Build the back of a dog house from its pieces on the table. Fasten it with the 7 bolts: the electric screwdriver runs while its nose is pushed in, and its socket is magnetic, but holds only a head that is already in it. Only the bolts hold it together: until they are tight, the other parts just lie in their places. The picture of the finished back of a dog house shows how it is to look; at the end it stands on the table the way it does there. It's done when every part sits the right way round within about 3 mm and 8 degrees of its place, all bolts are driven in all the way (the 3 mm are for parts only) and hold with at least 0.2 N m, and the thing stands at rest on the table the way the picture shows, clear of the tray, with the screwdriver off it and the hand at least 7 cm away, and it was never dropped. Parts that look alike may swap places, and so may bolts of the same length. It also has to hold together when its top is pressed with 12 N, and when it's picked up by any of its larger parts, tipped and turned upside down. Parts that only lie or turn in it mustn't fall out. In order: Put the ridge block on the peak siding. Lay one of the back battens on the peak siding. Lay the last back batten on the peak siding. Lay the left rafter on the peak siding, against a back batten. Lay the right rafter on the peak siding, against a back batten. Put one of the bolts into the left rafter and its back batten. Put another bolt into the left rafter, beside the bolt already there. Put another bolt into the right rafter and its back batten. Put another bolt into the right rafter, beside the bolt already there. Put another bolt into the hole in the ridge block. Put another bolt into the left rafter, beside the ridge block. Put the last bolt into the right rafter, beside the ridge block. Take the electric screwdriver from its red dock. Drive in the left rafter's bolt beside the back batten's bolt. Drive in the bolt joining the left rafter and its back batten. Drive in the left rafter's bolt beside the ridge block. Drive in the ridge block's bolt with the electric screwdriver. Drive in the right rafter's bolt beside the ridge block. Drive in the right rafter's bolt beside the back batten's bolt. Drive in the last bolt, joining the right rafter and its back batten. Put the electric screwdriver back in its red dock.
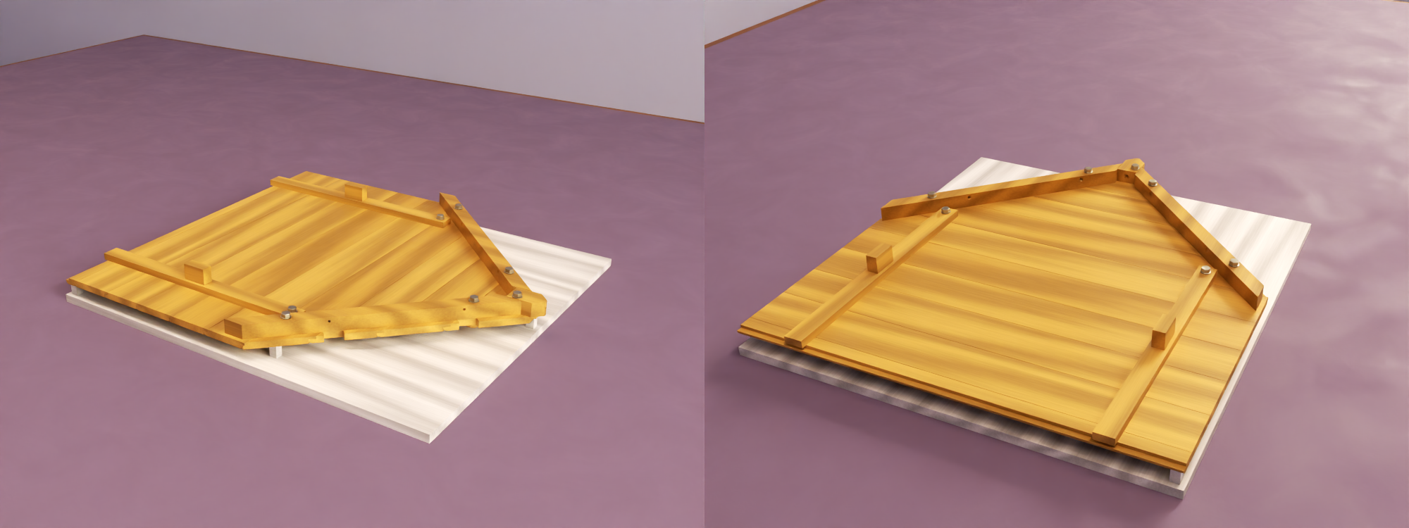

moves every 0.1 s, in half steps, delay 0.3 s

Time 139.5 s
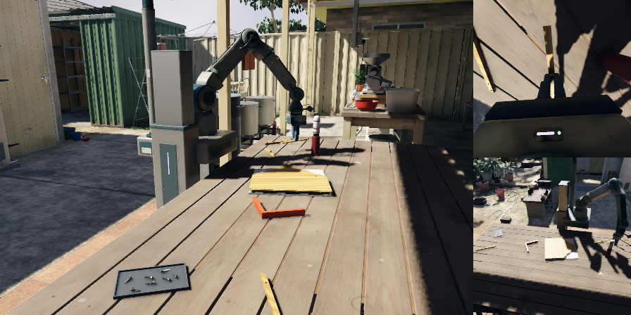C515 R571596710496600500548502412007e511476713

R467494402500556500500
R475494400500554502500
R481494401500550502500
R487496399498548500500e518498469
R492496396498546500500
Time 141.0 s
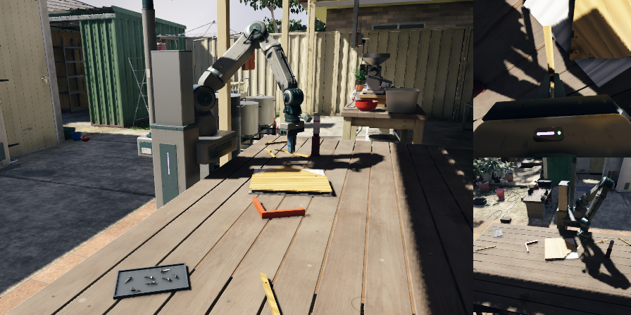C515 R554593635498600504424501435007e523472685

R521498400500536498500
R521496400500536498500
R521494402500536500500e534544447
R521494400498534500500
R521494398498534498500
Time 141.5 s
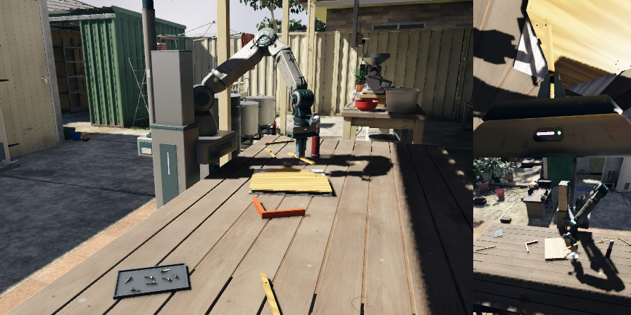C515 R559592609500600504407502464007e533481671

R519496400500534498500
R517500405500534498500
R514514423500528498500
R510530445500520498500
R506538468498512500500
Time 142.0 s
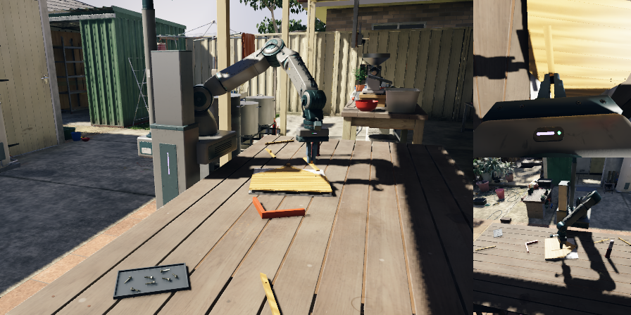C515 R565590583502600503400502495007e540493655

R503536488
R502524500e508520497
R500510502
hold
hold
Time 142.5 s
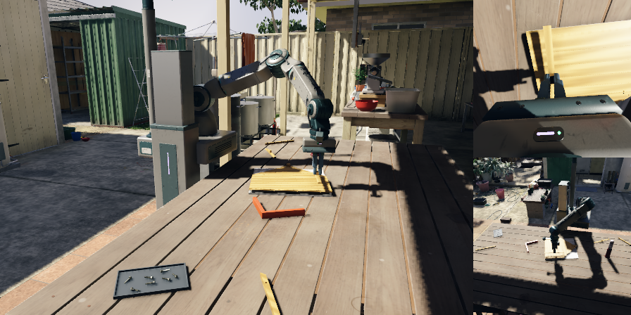C515 R567598570502600503401502512007e543503644

hold
hold
R500500500502500500500
hold
hold
hold
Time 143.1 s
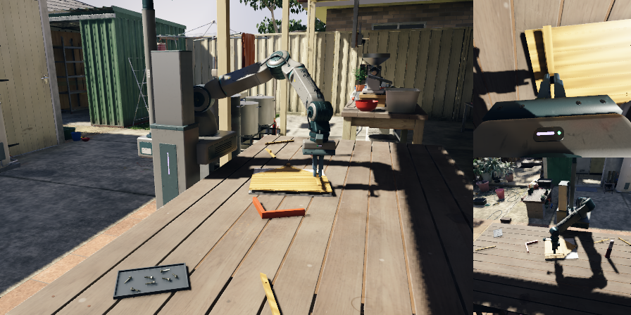C515 R567599570502600502401502512007e544504644

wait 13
R500502500
R500508500
R500512502
R500514502
R498512502
R498508500
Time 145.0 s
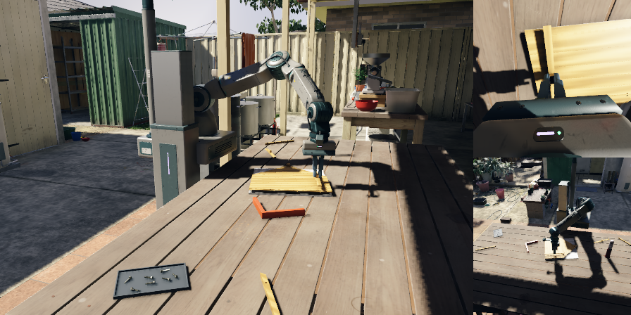C515 R567600570502600503401502512007e544505643

R500506500
R500506500
R500506500
R498506500
hold
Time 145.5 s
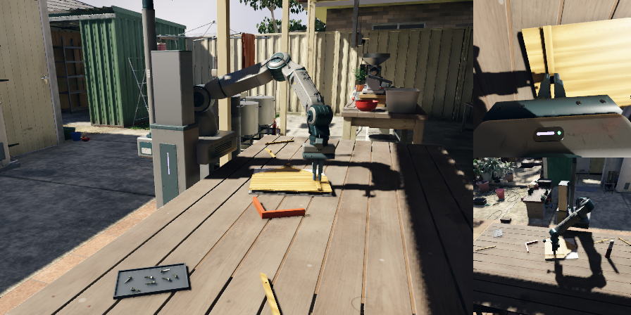C515 R567602570502600503401502512007e544506643

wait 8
R500500500
R500498502500500500514
R500498502500500500510
hold
hold
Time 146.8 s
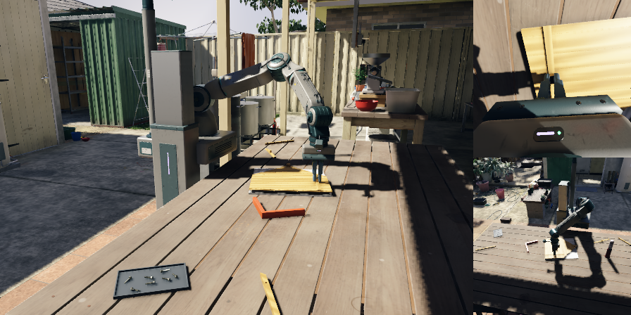C515 R567603570502600503401502512007e544506643

R500498498
R500492500
R500482500
R500472500
R498462500
R498450498
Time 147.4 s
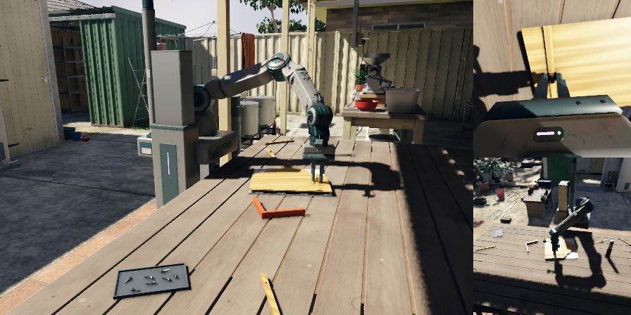C515 R567602571502600503401502512017e544506643

R500446498
R500458500
R500474500e498492506
R500488500
hold
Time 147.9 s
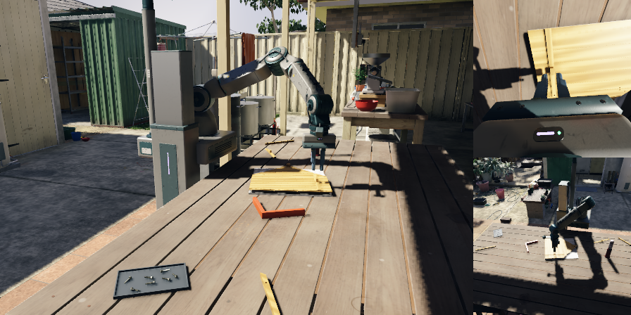C515 R567591570503600503401502512017e542500645

hold
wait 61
R500498502500500500513
R497500510
R494500525500498500500
R490502549500496500500
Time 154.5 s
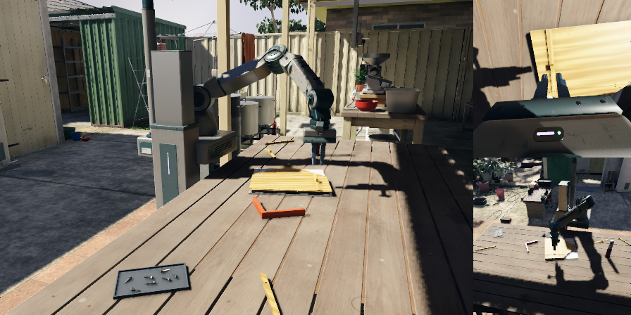C515 R567588570502600503401502512017e542498645

R483502571500496500500
R478502588500496500500
R475502596500494502500
R475504598500494502500e483466575
R477504600502494500500
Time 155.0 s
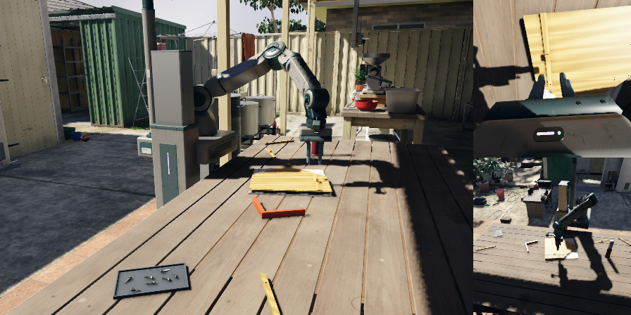C515 R565588580503600503401502510030e541494653

R477504600502494500500
R475506598500494500500
R475504598500494502500e469474568
R475504598
R475504598500496500500
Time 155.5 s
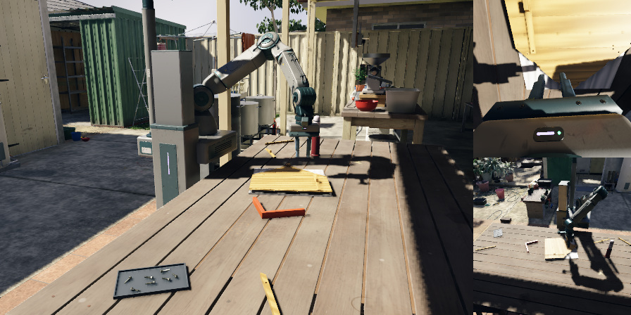C515 R559589606503600504400502504030e535483672

R475506598500494500500
R475506598502494500500
R475506596502494502500e458484557
R475506596500494500500
R475506598500494500500
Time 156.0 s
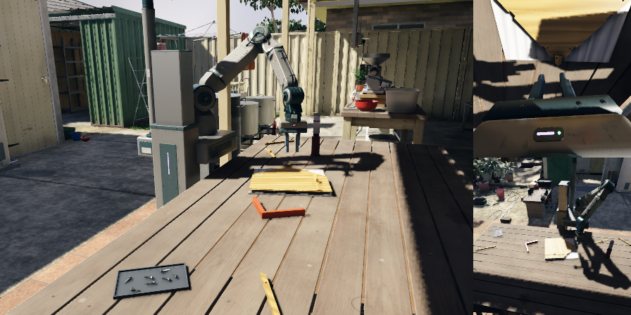C515 R552591632502600503400502500030e525476690

R477506598500494500500
R479504596500494500500
R477504600502494500500
R477504600502494500500
R475506598500494502500e446500552
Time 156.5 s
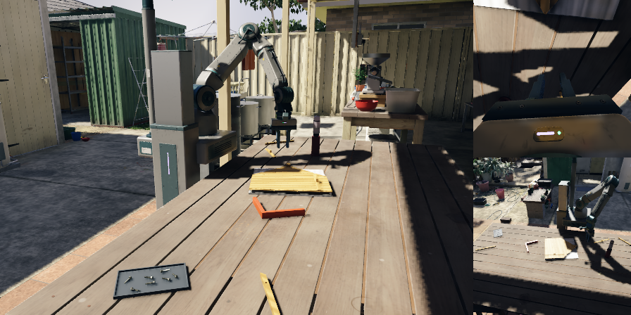C515 R546592658502600504400502494030e513471704

R477506598500494502500
R479506594500494500500
R480504586
R485502565502496500500
R489502543
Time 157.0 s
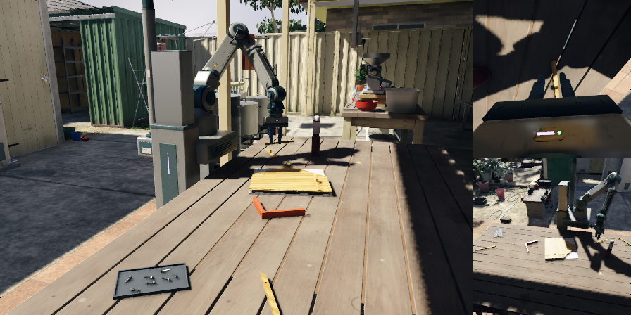C515 R540594685501600504401502488030e498470717

R495502520
R499500508500500500500
hold
hold
hold
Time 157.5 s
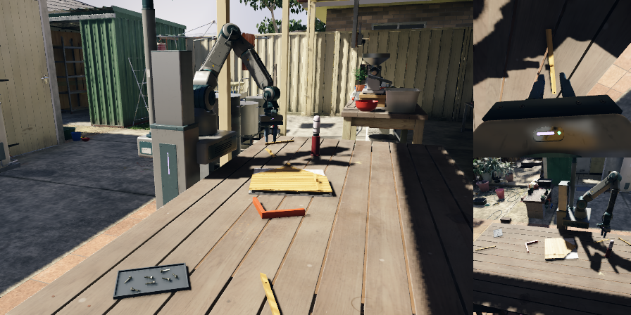C515 R537595700501600505401502486030e490470723

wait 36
R500502500
R500512500
R500526500
R500540500
R500550500
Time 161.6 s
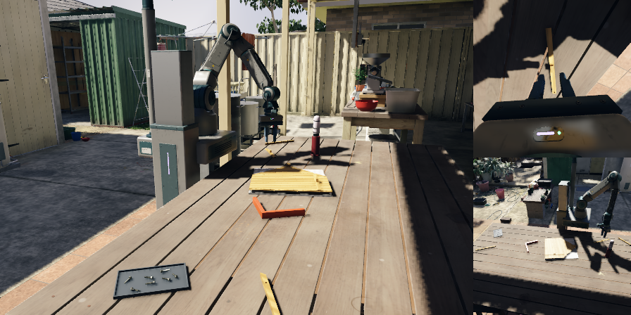C515 R537595700501600505401502486030e490470723

R500546500e531532514
R500536500
R498522500
R500510498
R500504500
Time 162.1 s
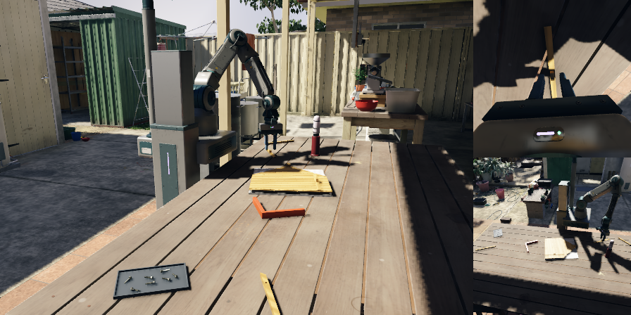C515 R537606700501600504401502485030e497476725

hold
hold
R500498500500500500470
hold
hold
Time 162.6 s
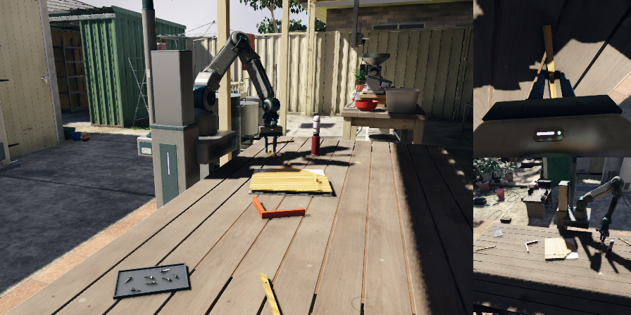C515 R537608700501600505401502486030e499479726

hold
hold
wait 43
R500496500
R500486500
R502472496
